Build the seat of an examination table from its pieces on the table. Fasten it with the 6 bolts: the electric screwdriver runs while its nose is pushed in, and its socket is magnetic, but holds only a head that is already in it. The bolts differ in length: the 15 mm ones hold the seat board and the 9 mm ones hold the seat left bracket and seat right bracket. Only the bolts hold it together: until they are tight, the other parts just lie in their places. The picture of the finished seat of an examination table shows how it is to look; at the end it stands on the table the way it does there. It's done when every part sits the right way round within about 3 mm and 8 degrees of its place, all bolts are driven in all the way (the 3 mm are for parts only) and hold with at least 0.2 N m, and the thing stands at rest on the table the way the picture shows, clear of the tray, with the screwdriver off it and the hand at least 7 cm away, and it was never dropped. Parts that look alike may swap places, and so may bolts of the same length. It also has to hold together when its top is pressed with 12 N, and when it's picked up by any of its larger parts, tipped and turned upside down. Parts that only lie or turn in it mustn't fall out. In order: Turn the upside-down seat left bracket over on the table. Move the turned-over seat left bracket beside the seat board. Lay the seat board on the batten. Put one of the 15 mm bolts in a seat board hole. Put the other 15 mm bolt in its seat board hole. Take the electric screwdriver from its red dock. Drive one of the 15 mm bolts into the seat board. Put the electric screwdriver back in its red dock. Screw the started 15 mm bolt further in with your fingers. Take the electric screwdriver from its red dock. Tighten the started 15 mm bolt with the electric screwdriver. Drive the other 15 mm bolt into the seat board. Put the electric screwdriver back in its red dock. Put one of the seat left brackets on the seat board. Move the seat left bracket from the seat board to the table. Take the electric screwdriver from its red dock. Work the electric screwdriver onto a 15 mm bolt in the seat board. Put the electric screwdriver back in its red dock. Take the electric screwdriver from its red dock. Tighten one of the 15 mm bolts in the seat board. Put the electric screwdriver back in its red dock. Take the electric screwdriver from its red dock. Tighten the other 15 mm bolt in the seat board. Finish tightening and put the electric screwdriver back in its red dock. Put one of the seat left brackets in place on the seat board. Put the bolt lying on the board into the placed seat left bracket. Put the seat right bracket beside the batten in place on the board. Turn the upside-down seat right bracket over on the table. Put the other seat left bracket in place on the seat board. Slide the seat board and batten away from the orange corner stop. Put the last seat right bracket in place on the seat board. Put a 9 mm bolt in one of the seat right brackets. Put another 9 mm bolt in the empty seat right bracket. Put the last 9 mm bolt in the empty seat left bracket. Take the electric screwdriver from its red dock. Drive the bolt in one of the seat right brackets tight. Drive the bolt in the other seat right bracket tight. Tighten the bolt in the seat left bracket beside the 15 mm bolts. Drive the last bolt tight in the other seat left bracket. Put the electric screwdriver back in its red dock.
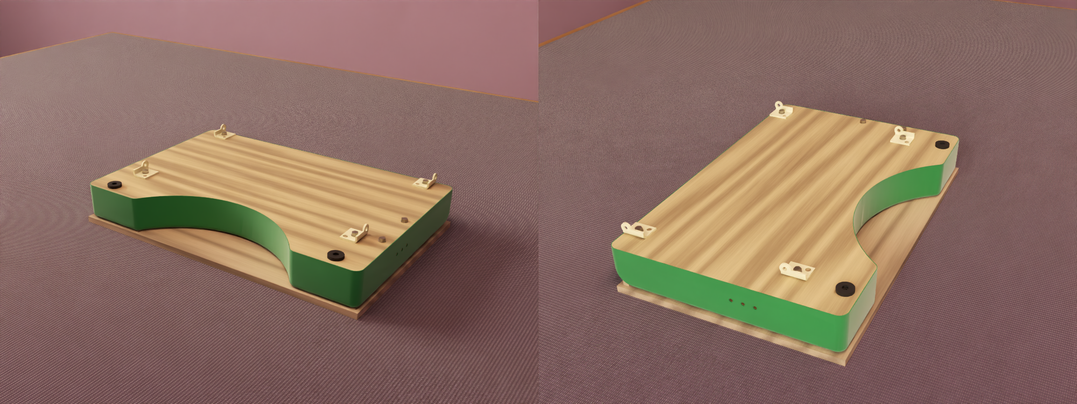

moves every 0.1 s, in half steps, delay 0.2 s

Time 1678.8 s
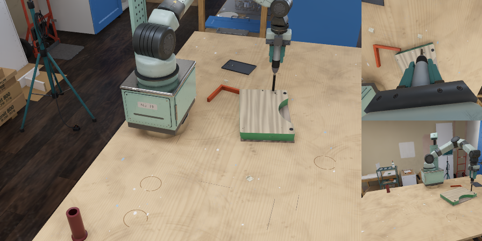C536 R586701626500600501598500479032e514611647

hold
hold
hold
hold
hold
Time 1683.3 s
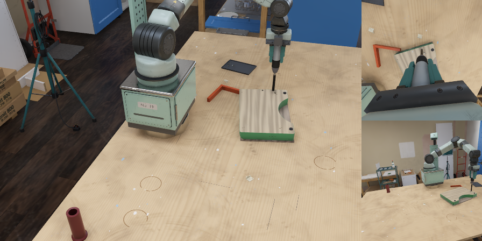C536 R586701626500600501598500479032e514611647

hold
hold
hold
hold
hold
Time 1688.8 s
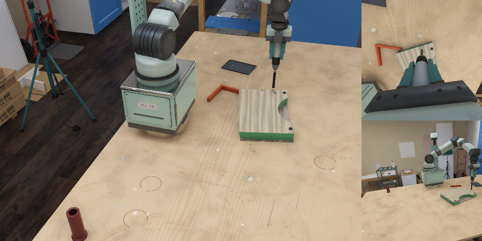C536 R586698626500600501598500479032e513609647

hold
hold
hold
hold
hold
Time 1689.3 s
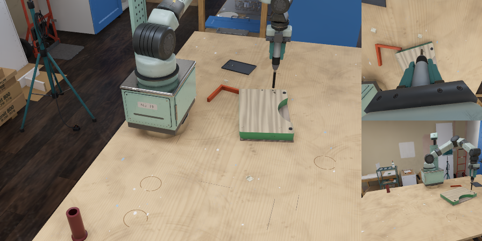C536 R586698626500600501598500479032e513609647

hold
hold
hold
hold
hold
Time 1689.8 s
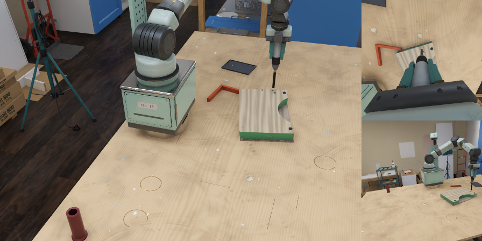C536 R586698626500600501598500479032e513609647

hold
hold
hold
hold
hold
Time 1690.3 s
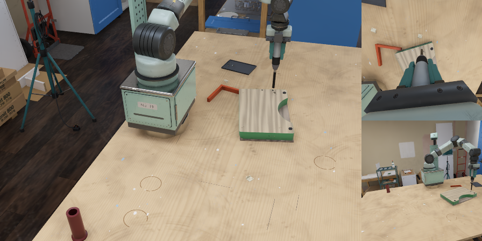C536 R586698626500600501598500479032e513609647

hold
hold
hold
hold
hold
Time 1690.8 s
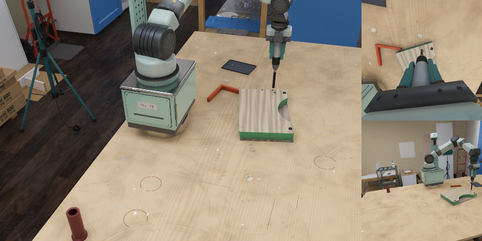C536 R586698626500600501598500479032e513609647

hold
hold
hold
hold
hold
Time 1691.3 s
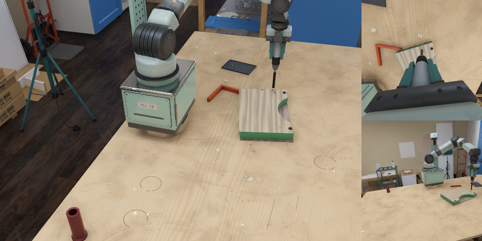C536 R586698626500600501598500479032e513609647

hold
hold
R499496498
R494480496
R486466486500504500500
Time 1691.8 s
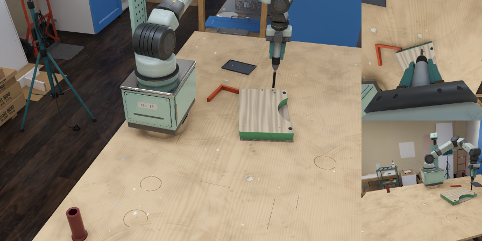C536 R586698626500600501598500479032e513609647

R463466462500510500500
R437480435500514500500e466462495
R424490423500516500500
R422492417498516501500
R420490418498516501500
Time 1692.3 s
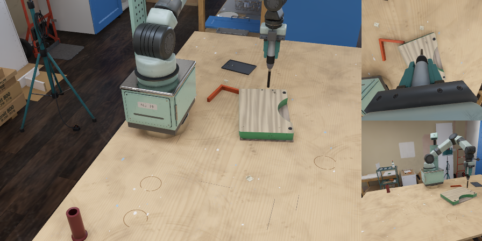C536 R575692614501600501595500470032e506601645

R419490420498516501500e474464481
R420490418500518500500
R423492419501518502500
R425492414499518503500e494470470
R428494411498518501500
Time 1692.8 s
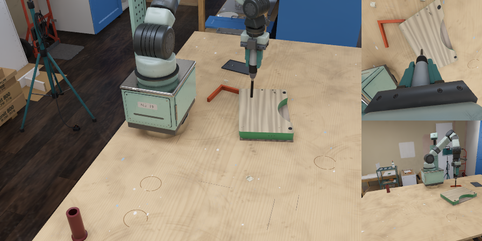C536 R554690593501600501590500456032e500590638

R440490407500518500500
R450488401500518500500e530478453
R458486394498518501500
R461490391498518501500
R460492393498518501500
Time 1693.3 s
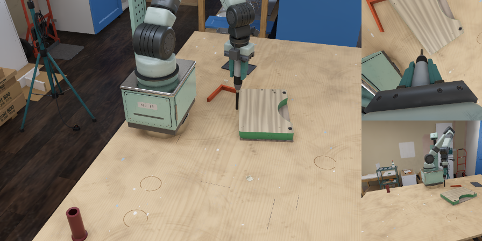C536 R539688569501600500582500442032e505584627

R456494399500516500500
R446494400500516500500
R437494406498514501500e532488423
R430494410498514501500
R426494411498514501500
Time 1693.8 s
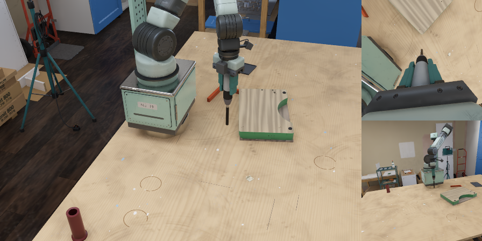C536 R526687543501600500572500431032e515579607

R423492415500514500500
R418492418500514500500
R413490427499514503500
R405490436499514503500e496492421
R403492447500514500500
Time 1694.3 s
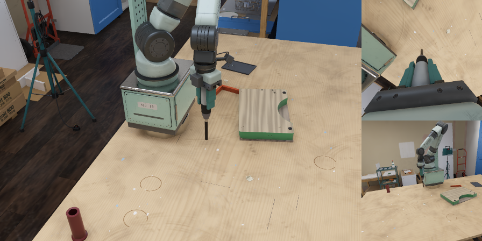C536 R505685522501600500563500422032e517575584

R401492452500514500500
R399492453498516501500
R399492449499516503500
R402492443501518502500
R405492440500518500500e481514409
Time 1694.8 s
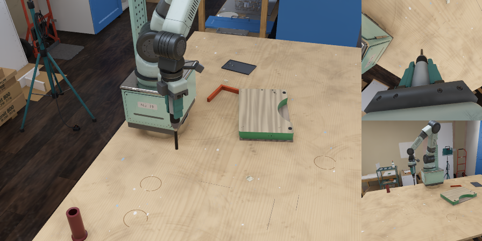C536 R480683509500600500552500415032e511573564

R407492435498518501500
R410490432498518501500
R413490429500518500500
R414490424500518500500
R421490426500518500500
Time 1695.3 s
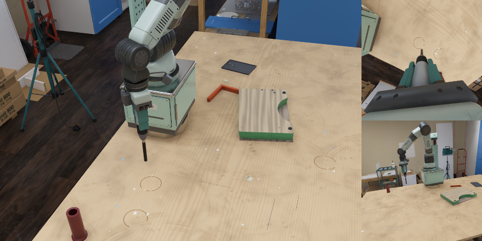C536 R455681493500600500537500407032e504578540

R422490423498518501500
R423492421499516503500e465546419
R422494417499516503500
R420494418500518500500
R418492418498518501500
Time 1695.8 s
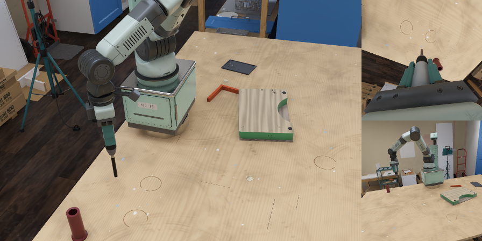C536 R435680473500600500523500403032e495589519

R422490422498516501500
R424492423498516501500e433556443
R432506433500514500500
R444522443498512501500
R467530467
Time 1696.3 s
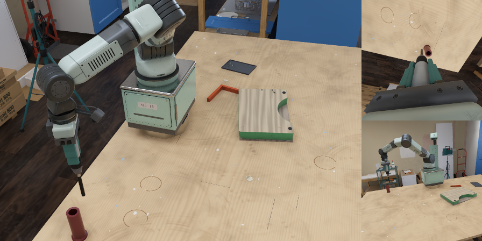C536 R415679453500600501508501400032e477603503

R486528484
R499516496500500500500
R502504499
hold
hold
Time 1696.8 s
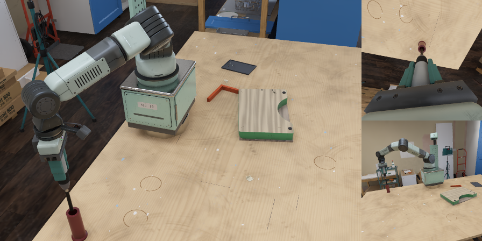C536 R411684448500600500505500400032e472608499

hold
hold
R500498500
hold
R500506500
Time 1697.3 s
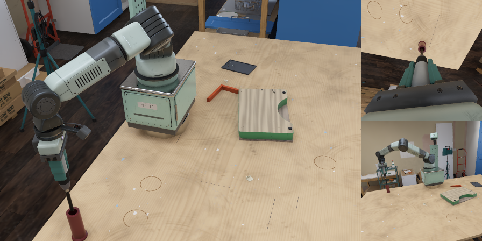C536 R411684448500600500506500400032e473608499

R500522500
R500538500
R500546500
R500552500
R502554499
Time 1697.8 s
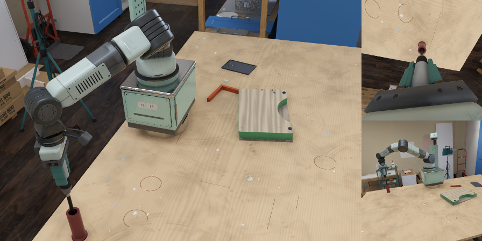C536 R411691448500600500506500400032e472611498

R502556499e502532487
R499552498
R498550501
R499538503
R499524503
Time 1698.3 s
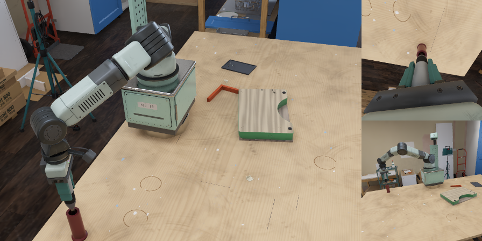C536 R411706448500600500506500400032e472618494

hold
hold
hold
hold
hold
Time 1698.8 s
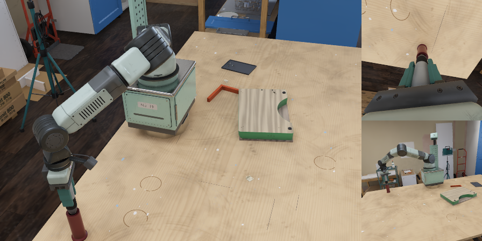C536 R411709449500600500505500400032e472620494

hold
hold
hold
R500502500
R499506498
